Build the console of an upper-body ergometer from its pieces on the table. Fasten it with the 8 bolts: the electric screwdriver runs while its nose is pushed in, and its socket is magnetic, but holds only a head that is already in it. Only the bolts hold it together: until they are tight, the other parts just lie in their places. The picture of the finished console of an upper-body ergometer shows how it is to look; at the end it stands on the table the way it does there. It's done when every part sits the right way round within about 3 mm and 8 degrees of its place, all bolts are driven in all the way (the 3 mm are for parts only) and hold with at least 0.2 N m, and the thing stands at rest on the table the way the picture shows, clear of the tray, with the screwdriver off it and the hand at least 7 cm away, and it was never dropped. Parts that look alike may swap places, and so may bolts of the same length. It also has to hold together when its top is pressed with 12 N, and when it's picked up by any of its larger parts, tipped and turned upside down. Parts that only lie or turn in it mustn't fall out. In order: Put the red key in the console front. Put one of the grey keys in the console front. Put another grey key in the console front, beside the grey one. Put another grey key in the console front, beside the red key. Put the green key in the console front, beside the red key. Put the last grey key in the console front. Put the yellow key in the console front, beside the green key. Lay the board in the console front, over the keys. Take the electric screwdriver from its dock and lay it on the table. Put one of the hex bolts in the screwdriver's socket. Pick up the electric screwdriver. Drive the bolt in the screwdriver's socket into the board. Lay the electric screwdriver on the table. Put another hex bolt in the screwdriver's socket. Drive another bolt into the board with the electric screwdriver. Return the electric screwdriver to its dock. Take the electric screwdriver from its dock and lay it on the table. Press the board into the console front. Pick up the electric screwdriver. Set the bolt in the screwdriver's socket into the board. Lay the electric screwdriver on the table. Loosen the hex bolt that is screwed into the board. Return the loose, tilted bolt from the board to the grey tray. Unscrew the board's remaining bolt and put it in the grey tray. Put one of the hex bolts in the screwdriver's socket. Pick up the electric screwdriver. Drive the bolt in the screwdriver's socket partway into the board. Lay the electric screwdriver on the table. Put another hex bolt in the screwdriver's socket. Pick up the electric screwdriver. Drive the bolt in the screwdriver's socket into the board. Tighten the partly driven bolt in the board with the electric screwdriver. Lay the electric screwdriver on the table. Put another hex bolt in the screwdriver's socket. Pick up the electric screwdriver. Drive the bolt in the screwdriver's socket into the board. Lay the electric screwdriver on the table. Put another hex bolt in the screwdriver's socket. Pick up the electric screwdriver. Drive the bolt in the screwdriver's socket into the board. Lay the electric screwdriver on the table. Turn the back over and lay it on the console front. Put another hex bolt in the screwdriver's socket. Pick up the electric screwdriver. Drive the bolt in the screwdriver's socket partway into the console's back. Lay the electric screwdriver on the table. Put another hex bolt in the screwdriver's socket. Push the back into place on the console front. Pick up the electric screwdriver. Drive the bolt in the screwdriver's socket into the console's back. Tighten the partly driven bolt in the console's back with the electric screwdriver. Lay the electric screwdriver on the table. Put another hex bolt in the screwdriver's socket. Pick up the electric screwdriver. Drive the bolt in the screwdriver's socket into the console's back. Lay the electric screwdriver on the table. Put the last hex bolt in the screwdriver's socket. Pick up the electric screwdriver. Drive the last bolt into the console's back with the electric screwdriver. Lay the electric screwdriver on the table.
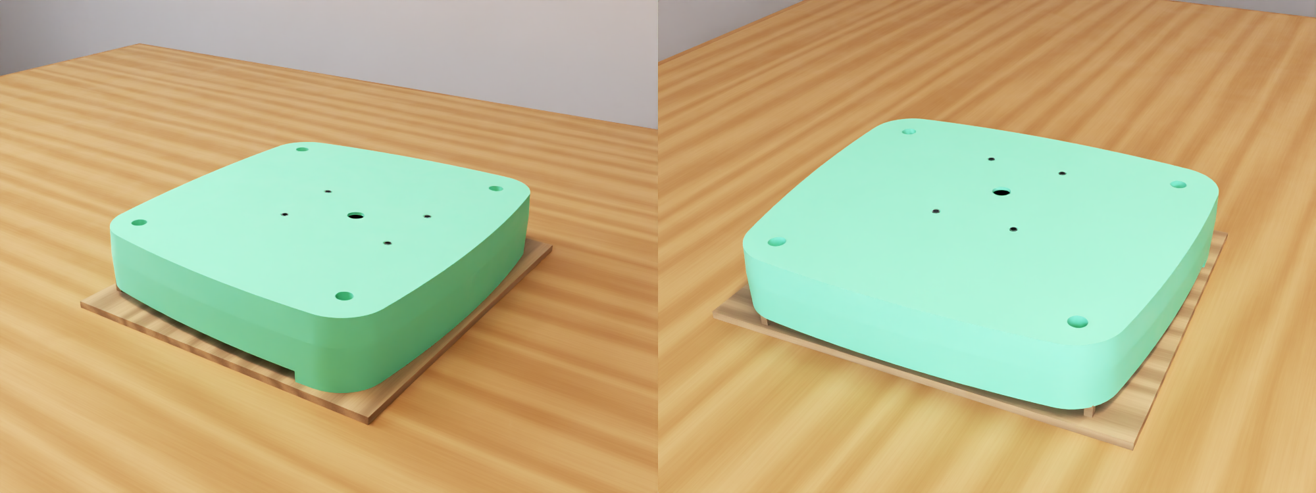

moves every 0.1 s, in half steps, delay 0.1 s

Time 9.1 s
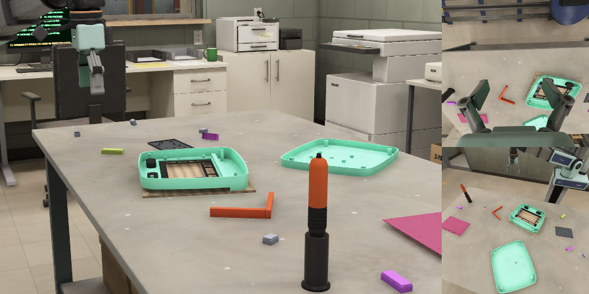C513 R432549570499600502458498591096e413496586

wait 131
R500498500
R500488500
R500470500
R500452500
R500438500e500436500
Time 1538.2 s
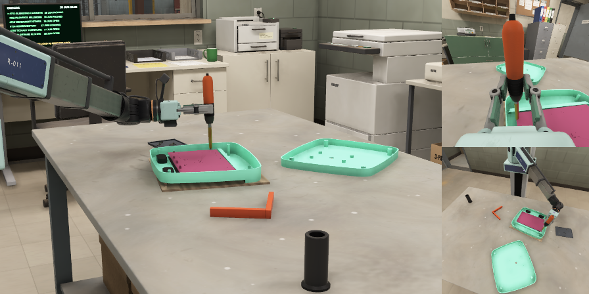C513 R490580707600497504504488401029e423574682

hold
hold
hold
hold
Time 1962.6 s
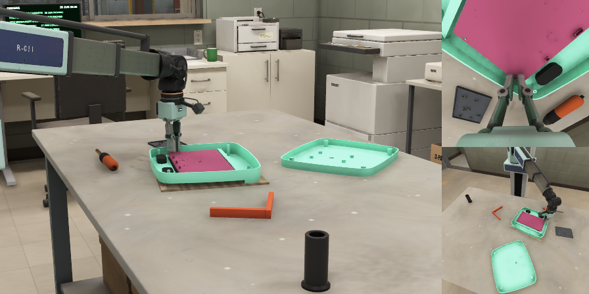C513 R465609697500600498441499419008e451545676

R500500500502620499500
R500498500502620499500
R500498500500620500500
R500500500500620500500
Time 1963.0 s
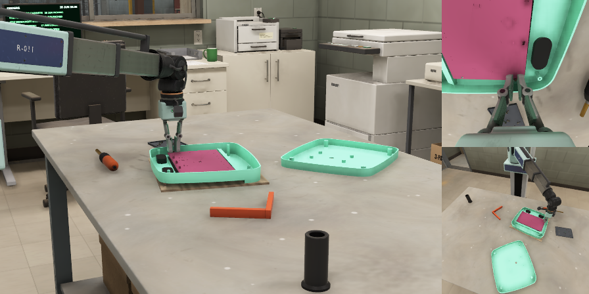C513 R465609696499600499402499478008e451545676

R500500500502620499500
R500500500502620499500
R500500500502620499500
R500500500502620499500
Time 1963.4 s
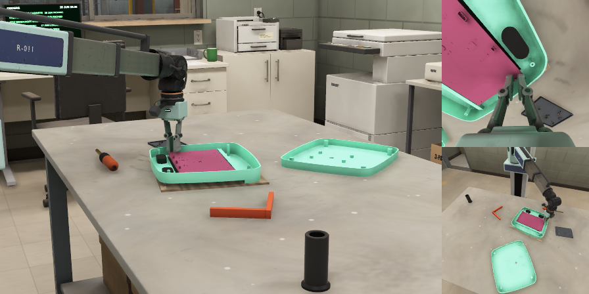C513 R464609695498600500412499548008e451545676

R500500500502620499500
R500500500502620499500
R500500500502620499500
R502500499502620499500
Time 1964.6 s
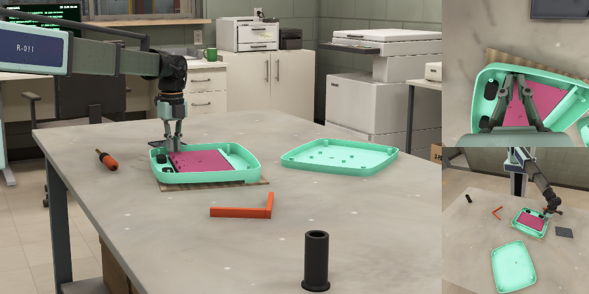C513 R462609696501600502583498555008e451545676

hold
R500502500500504500503
R498500501500500500503
R498502501500500500503
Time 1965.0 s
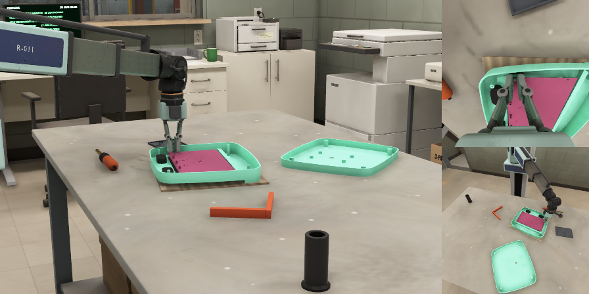C513 R462609697501600501596499529008e451546676

R498502501500500500503
R500502500500500500496
hold
hold
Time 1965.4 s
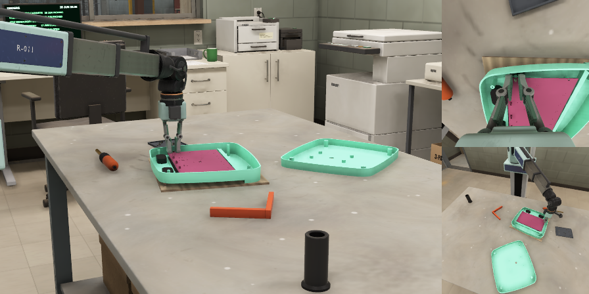C513 R462609697501600501596499529011e451546676

hold
R500500500
R500500500500500500497
hold
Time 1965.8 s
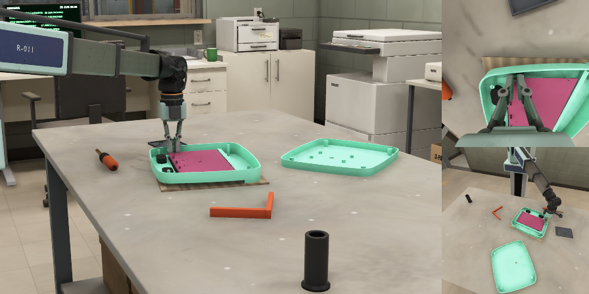C513 R462609697501600501596499529006e451546676

hold
hold
hold
hold
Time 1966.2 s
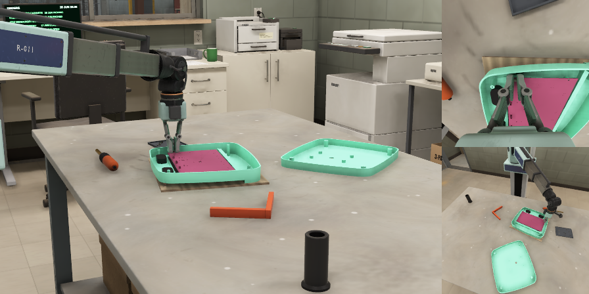C513 R462609697501600501596499529005e451546676

hold
hold
hold
hold
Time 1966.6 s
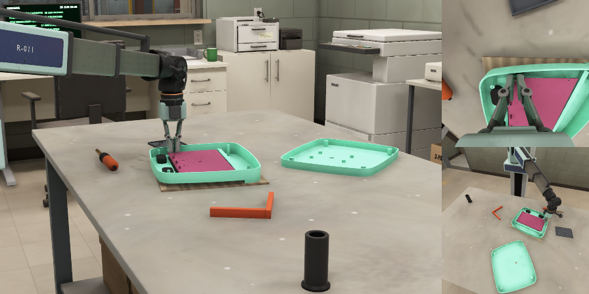C513 R462609697501600501596499529005e451546676

hold
R500500500500488500500
R500500500500452500500
R502500499498414501500
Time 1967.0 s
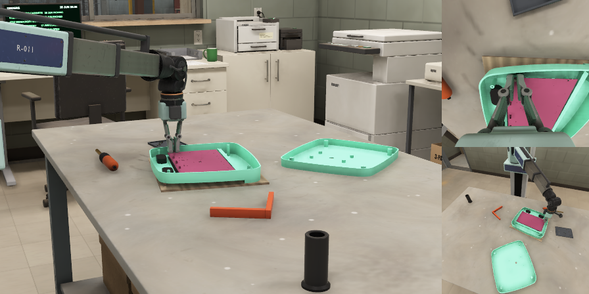C513 R462609697501600501594499533005e451546676

R502500499498390501500
R502500499498382501500
R502500499498382501500
R500500500498380501500
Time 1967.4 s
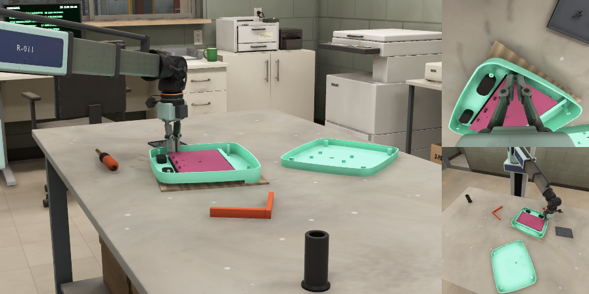C513 R462609696500600502557499582005e451546676

R500500500498380501500
R500500500498380501500
R500500500498380501500
R502500499498380501500
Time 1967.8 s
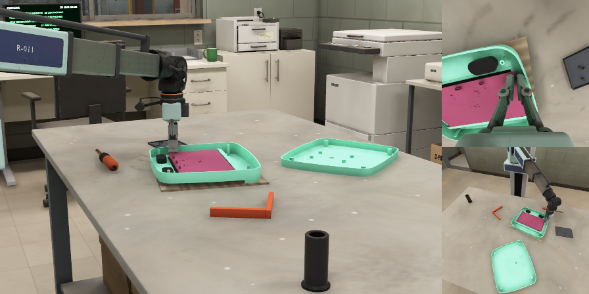C513 R462609695499600501489499599005e451546676

R502500499498380501500
R500500500498380501500
R500500500498380501500
R500500500498380501500
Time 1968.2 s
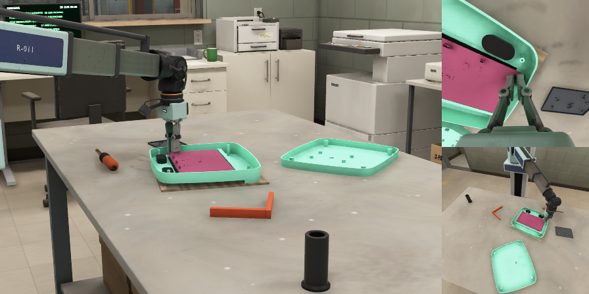C513 R463609695498600500426499567005e451546676

R500500500498380501500
R500500500496380501500
R500500500496380501500
R502500499496380501500
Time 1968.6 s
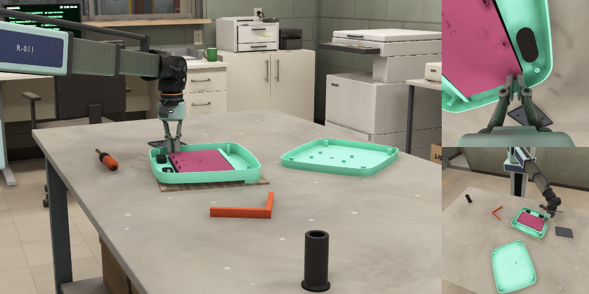C513 R464609695499600499400499502005e451546676

R502500499498380501500
R502500499498380501500
R500500500498380501500
R500500500497380499500
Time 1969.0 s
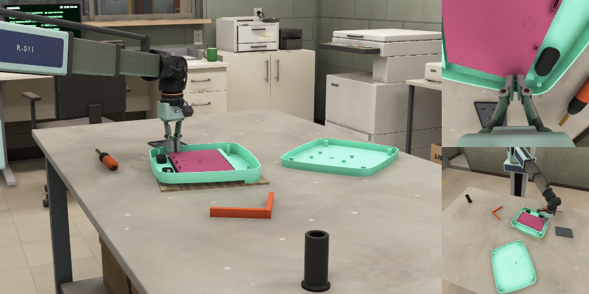C513 R465609696499600499423498436005e451546676

R500500500497380499500
R500500500497380499500
R500500500498380501500
R500500500498380501500
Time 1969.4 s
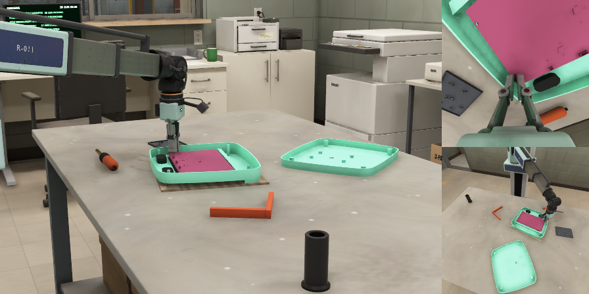C513 R464609697501600499484499401005e451546676

R500500500498380501500
R500500500498392501500
R500500500500428500500
R500500500500464500500
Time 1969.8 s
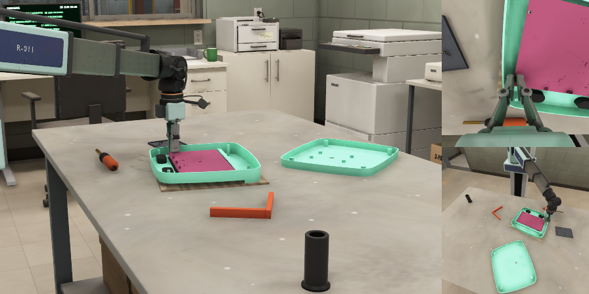C513 R464609698501600499550499413005e451546676

hold
hold
hold
hold
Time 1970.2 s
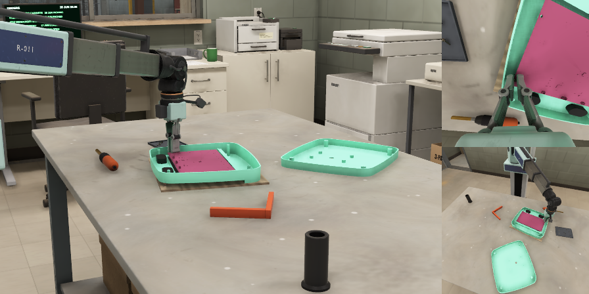C513 R463609698502600500558499418005e451546676

hold
hold
hold
hold
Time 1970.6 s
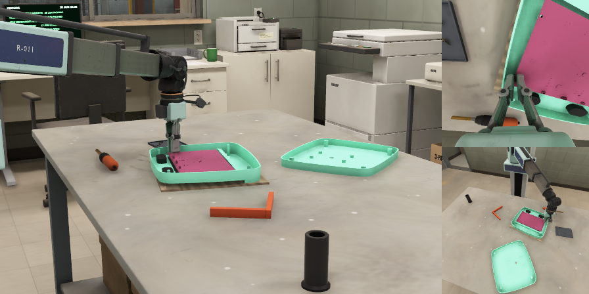C513 R463609698502600500557499418005e451546676

hold
hold
R500500500500500500505
R500500500500500500503
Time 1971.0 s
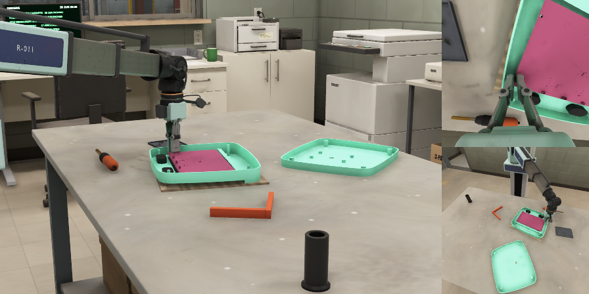C513 R463609698502600500557499418005e451546676

hold
hold
hold
hold
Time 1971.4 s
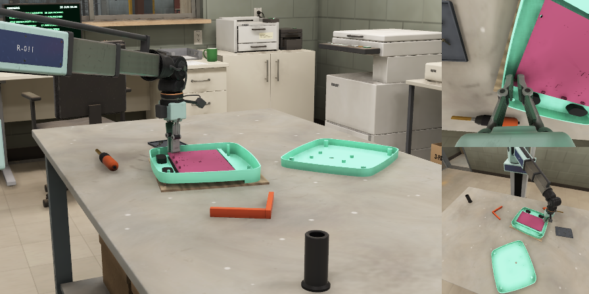C513 R463609698502600500557499418008e451546676

R500498500
R500496500500526500500
R499496498500564500500
R500498500502598499500
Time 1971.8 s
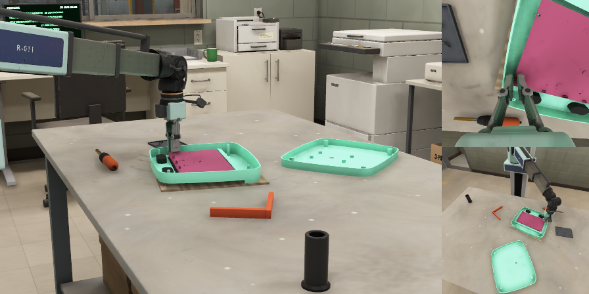C513 R463609698502600499551499414008e451545676

R500500500502614499500
R500500500502618499500
R500500500502618499500
R500500500502620499500
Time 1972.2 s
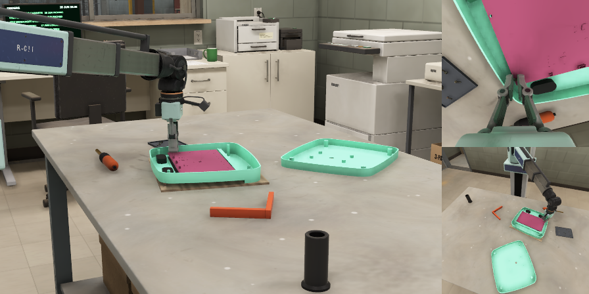C513 R464609697501600499487499401008e451545676

R500500500500620500500
R500500500500620500500
R500500500500620500500
R500500500502620499500
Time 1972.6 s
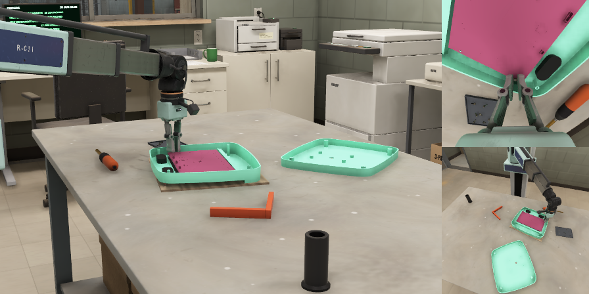C513 R465609697500600498431498427008e451545676

R500500500502620499500
R500500500502620499500
R500500500502620499500
R500500500502620499500
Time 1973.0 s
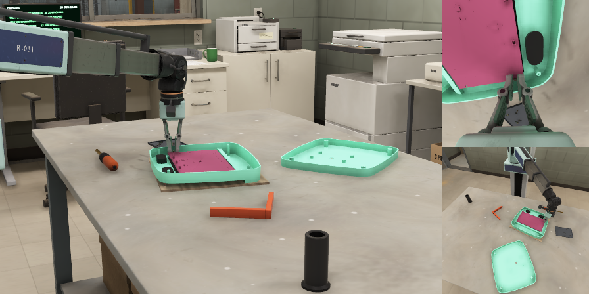C513 R464609695498600499400498500008e451545676

R500500500502620499500
R500500500500620500500
R500500500500620500500
R500500500500620500500
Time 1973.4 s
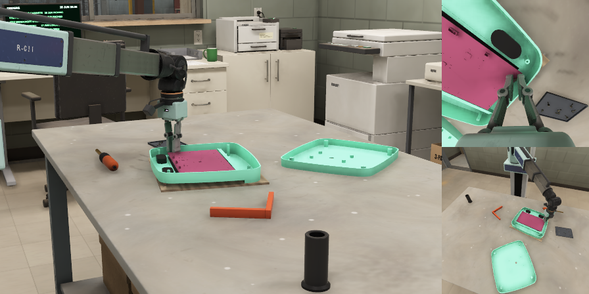C513 R464609695498600500419498558008e451545676

R500500500502620499500
R500500500502620499500
R500500500502620499500
R500500500502620499500
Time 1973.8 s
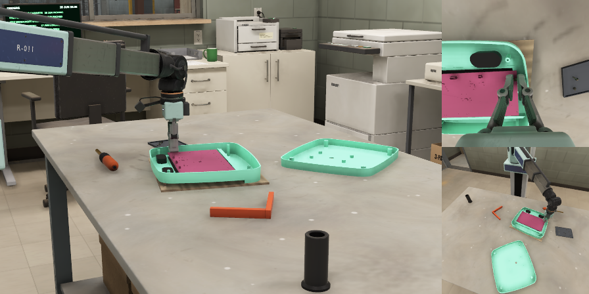C513 R462609695498600501486499599008e451545676

R502500499502620499500
R502500499502620499500
R500500500502620499500
R500500500500620500500
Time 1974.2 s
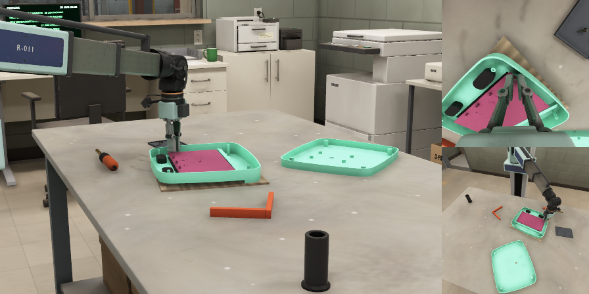C513 R462609696500600502555499584008e451545676

R500500500500618500500
R500500500500594500500
R500502500501556497500
hold
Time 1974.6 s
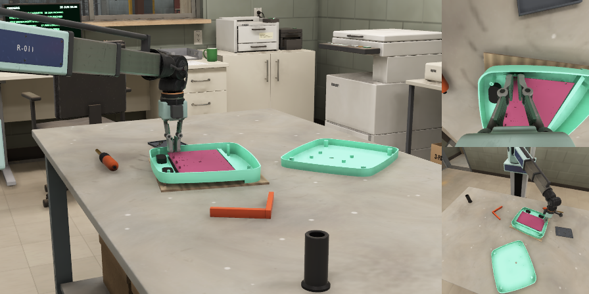C513 R462609697500600501594499534008e452545676

R498502501500506500503
R500502500500500500503
R500502500500500500503
R500502500500500500494
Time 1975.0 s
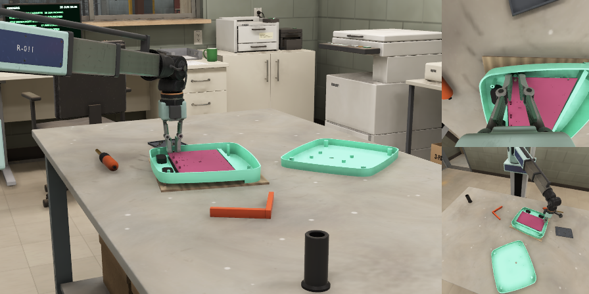C513 R462609697501600501596499529011e451546676

hold
hold
hold
hold
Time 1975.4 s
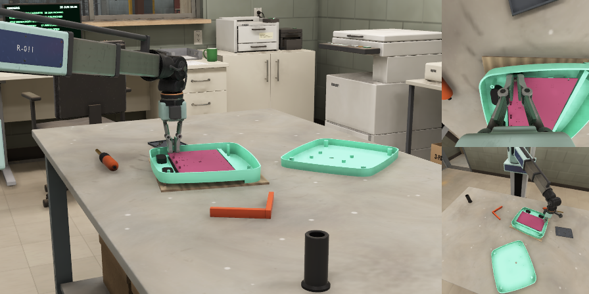C513 R462609697501600501596499529006e451546676

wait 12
R500500500500496500500
R500500500500464500500
R500500500498426501500
R500500500498396501500
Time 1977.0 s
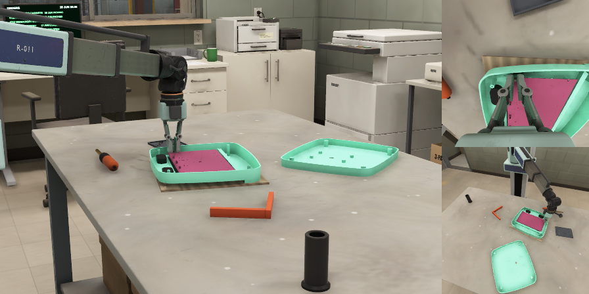C513 R462609697501600501594499534006e451546676

R500500500498384501500
R500500500498380501500
R500500500498380501500
R500500500498380501500
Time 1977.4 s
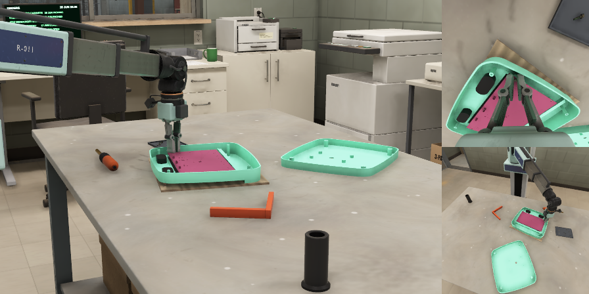C513 R462609696500600502554499584006e451546676

R500500500498380501500
R500498500498380501500
R500498500498380501500
R500498500498380501500
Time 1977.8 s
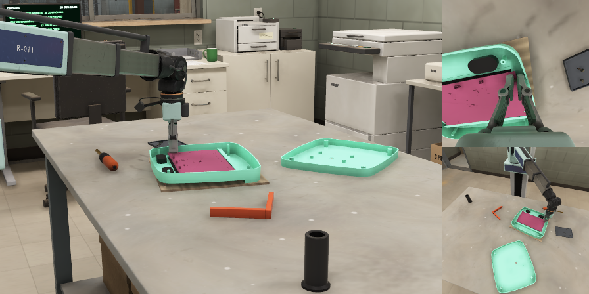C513 R463609695499600501485499599006e451546676

R500498500498380501500
R500498500498380501500
R500500500498380501500
R499500498498380501500
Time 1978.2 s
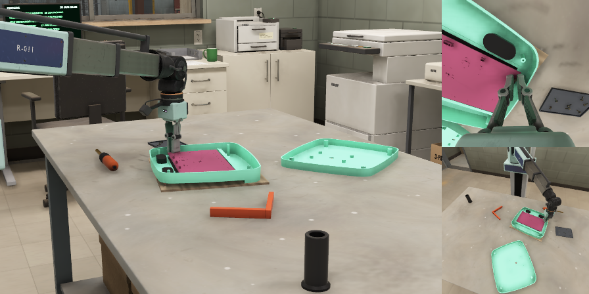C513 R464609695499600500424499565006e451546676

R500500500498380501500
R500500500496380501500
R500500500496380501500
R500500500498380501500
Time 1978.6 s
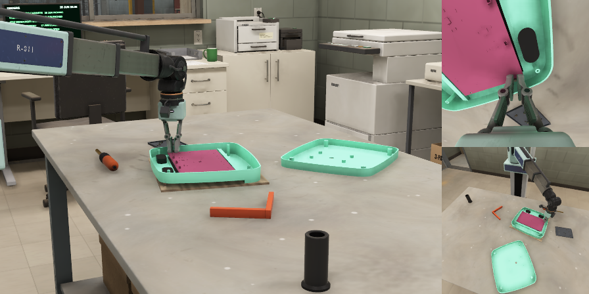C513 R464609696499600499400499499006e451546676

R500500500498380501500
R500500500498380501500
R500500500498380501500
R500500500498380501500
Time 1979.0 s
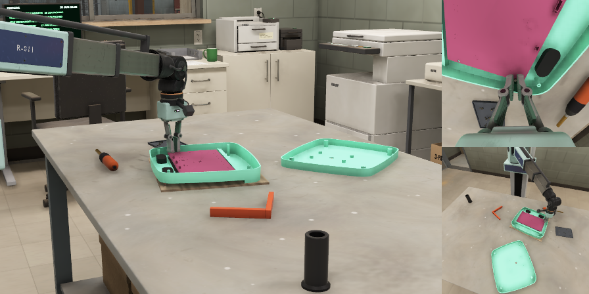C513 R465609696500600498426499433006e451546676

R502500499498380501500
R502500499498380501500
R502500499498380501500
R500498500498380501500
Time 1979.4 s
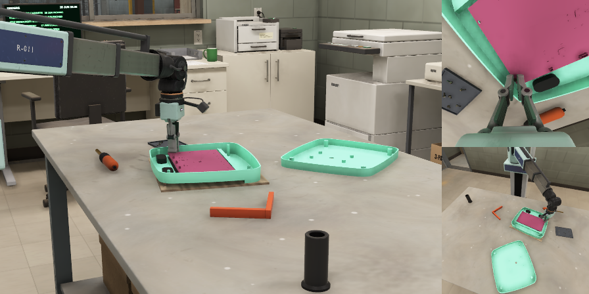C513 R464609697501600498488499401006e451546676

R500498500500384500500
R500498500500416500500
hold
hold
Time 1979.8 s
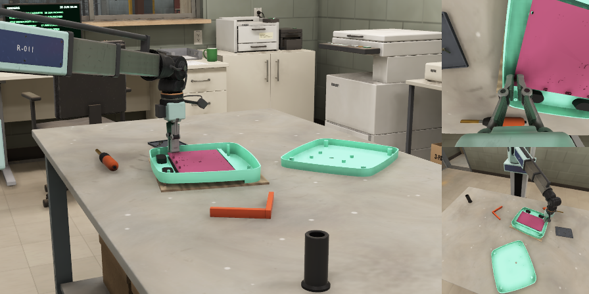C513 R464609698501600499547499412006e451546676

R500498500500496500500
hold
hold
hold
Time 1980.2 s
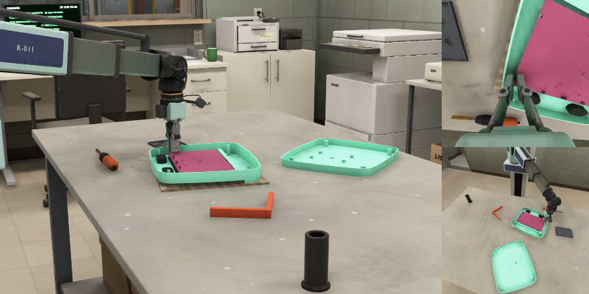C513 R463609698501600500558499418006e451546676

hold
hold
hold
hold
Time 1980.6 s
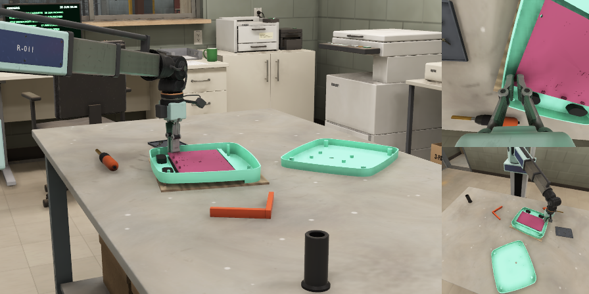C513 R463609698501600500558499418006e451546676

hold
hold
R500498500500500500503
hold
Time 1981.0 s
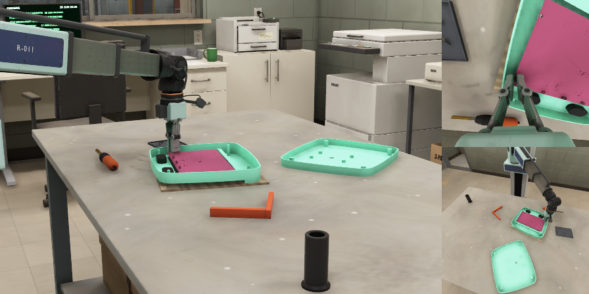C513 R463609698501600500558499418006e451546676

hold
hold
hold
R500498500
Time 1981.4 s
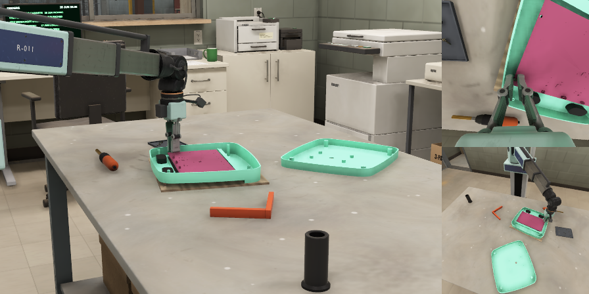C513 R463609698501600500558499418008e451545676

R500498500500510500500
R500498500500544500500
R500498500500582500500
R500500500502608499500
R500500500501616497500
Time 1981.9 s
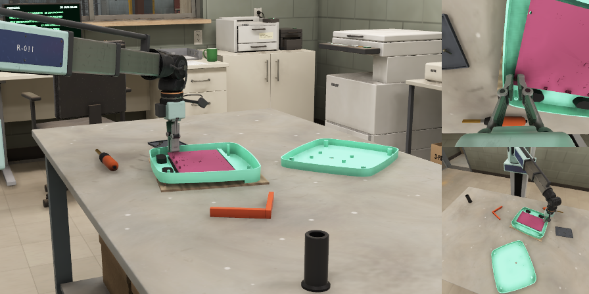C513 R464608698501600499539499408008e451545676

R499500498501618497500
R500500500502620499500
R500500500502620499500
R500500500502620499500
